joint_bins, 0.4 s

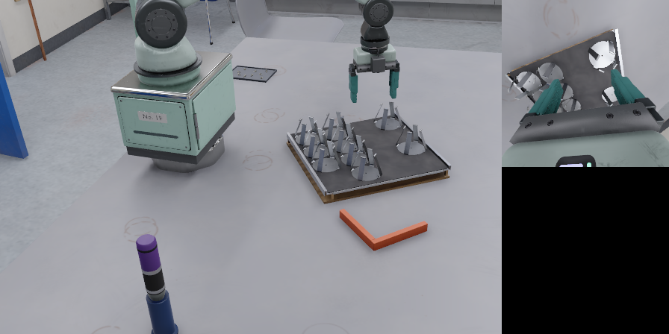R joints -29 47 -4 100 5 33 87, 449 192 127, 0 0 -100, 90 43 0, 90. Camera 714 -1230 812, -34 78 -52, 93 36 -7

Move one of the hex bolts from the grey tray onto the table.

103 119 144 156 105 109 98 243
